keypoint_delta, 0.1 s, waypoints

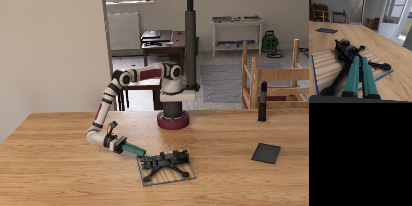R -94 759 1295, 89 17 -42, -42 -3 -90, 6. Camera 830, -2 38 92, 100 6 0

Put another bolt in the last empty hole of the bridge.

R500502500497500495502500505
